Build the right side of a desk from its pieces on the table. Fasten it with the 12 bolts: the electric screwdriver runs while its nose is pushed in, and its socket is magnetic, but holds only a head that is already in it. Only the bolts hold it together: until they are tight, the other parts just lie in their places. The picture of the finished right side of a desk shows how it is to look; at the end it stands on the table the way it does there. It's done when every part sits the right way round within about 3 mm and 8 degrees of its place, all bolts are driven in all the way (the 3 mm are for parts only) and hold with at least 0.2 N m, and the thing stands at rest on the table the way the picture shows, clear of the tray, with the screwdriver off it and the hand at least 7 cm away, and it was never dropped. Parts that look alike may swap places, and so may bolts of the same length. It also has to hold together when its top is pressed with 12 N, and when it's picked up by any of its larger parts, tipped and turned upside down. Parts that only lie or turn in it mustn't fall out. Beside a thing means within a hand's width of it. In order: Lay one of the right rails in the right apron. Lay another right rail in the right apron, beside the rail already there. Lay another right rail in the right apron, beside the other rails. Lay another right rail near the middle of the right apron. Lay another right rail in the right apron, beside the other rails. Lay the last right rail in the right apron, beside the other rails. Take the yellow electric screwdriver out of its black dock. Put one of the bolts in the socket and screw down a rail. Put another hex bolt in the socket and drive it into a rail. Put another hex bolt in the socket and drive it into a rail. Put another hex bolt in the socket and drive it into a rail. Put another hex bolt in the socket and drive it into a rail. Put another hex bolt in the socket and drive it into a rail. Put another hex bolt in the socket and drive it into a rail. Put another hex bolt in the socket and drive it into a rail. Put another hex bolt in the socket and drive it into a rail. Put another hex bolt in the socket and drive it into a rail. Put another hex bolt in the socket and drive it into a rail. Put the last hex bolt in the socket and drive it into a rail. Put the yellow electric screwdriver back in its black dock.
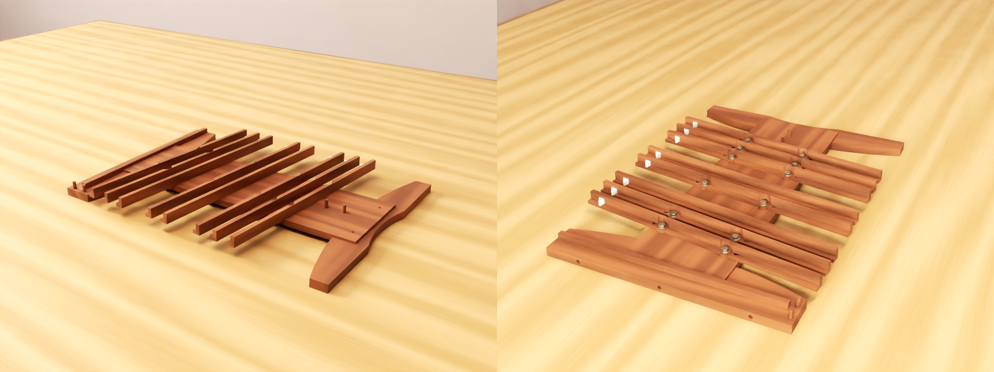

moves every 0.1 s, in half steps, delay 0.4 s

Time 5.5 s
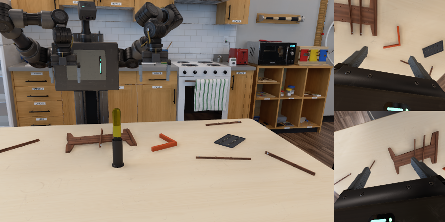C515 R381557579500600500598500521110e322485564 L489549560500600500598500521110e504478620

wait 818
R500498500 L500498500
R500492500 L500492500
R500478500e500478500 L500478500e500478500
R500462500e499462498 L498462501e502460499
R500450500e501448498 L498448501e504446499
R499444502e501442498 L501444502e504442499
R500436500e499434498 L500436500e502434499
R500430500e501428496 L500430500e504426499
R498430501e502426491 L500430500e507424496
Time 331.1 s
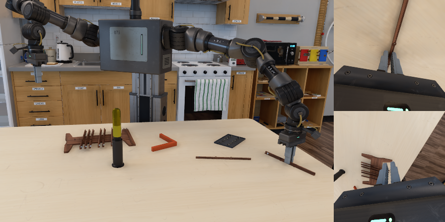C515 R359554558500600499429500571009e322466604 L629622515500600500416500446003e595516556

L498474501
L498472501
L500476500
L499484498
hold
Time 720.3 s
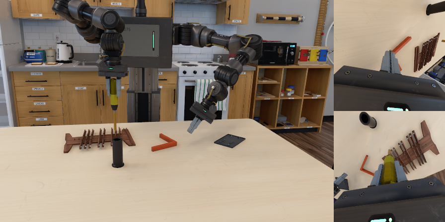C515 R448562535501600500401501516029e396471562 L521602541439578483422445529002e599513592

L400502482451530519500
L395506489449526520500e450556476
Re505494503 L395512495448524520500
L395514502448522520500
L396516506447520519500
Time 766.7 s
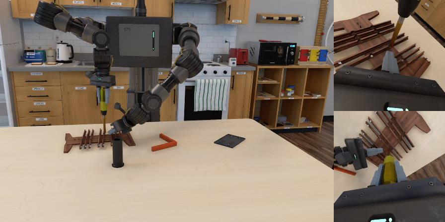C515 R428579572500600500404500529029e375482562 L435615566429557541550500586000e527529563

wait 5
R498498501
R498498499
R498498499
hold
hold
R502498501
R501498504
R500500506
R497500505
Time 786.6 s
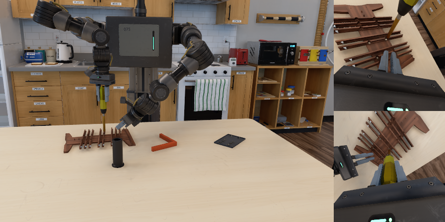C515 R427577572500600500404500529029e374481562 L451606566435566537528476593008e543518561

R500498500 L605486498525454464500e567456519
R500494500 L603490499524454465500
R499488498 L603496497521452463500
R499484496 L601502497520450466500
R504478493 L601502497518448466500
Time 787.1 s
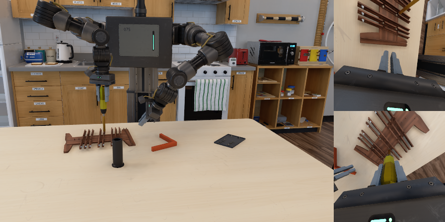C515 R427577572500600500404500529029e374481562 L477601565445578531480452585008e562507565

R509476487500498500500 L601502499516448467500e559488534
R513476480e509480504 L603502499516448469500
R519476472500498500500 L607504498514446469500e556494539
R523472463500496500500 L607502496511444470500
R524482458500496500500 L608514500511444470500
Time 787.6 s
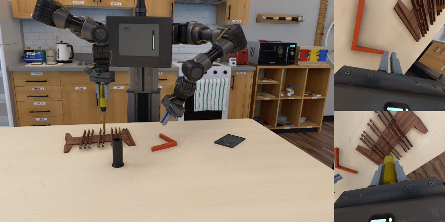C515 R428573570500600500404500529029e374478563 L504600565459588522432454556008e578501572

R526482451498496501500 L603512497507444473500
R529484447498494501500 L603514497505442474500
R530484444499494498500 L603516497505442474500e543510544
R532484444499494498500e532492497 L603522499503442474500
R531484446 L606526500501440475500
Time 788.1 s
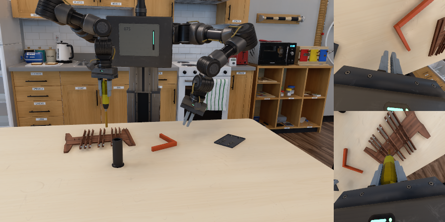C515 R434568560500600500403500526029e378474563 L531602564473595514405471510008e591500583

R531482448498494501500 L605522496498440478500
R529490453 L603528499497442480500
R525486456498496501500 L592524496495446481500
R521488461500496500500 L581528499495452483500
R518490468499496498500 L560528498495466489500
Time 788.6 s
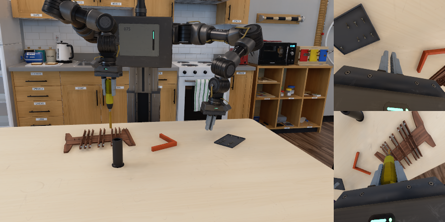C515 R442564546500600500402500521029e387472562 L558608564488599506410492458008e601502593

R514492475 L539526500496478493500e509522516
R510496485498498501500 L518520499
R506498492 L506512498499496498500e501518504
hold
hold
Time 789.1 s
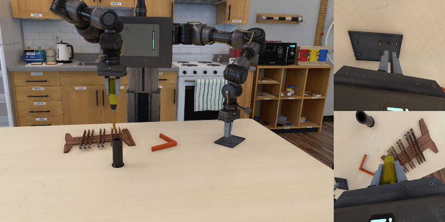C515 R448562536501600500402501518029e394471561 L577615563499600500431500428008e606506600

L498498501
hold
hold
R500498500
hold
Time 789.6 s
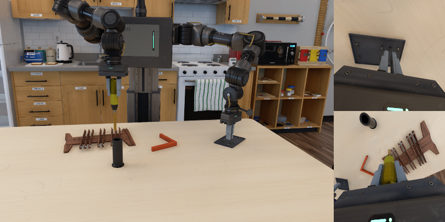C515 R448562535500600500401500517029e396472561 L578616563500600500432500427008e606508601

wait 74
L501504502
L501508502
L501514502
L501518502
L499518502
L498514501
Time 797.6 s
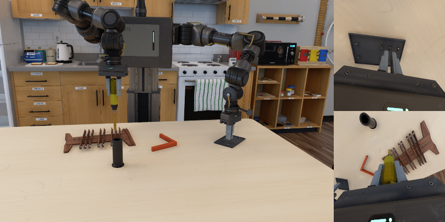C515 R448562535500600500401500517029e396472561 L578617563500600500432500427008e606509601

L498510501
L500508500
L500506500
hold
hold
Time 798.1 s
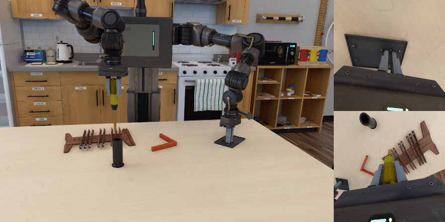C515 R448562535500600500401500517029e396472561 L577621563500600500432500427008e605511600

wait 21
L500500500500500500492
hold
hold
hold
hold
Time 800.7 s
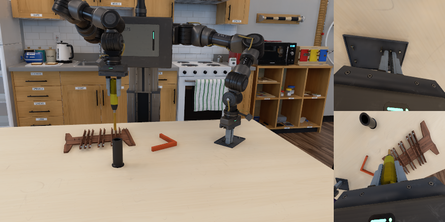C515 R448562535500600499401500517029e396472561 L577622563500600500432500427008e605511600

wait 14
L500498500
L500490500
L498476499498502501500
L487460497497508505500
L469448494496516509500
L445436488494526516500
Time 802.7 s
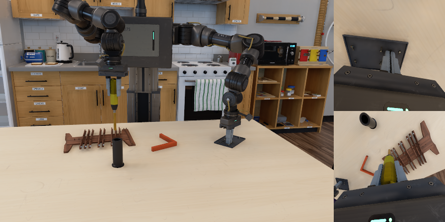C515 R448562535500600500401500517029e396472561 L578622563500600500432500427002e605511600

L425430485493534521500
L414432482490540523500e502470501
L409436479484546525500
L403440479481548528500
L399444480479546529500
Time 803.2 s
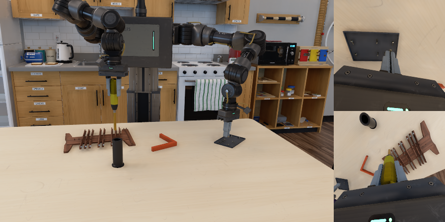C515 R449562535500600500401500517029e396472561 L570609561492600497423491437002e608505603

L396450476476546527500
L398458476474546526500e489498484
L398462474470546527500
L401468473468544525500
L402478475465542524500
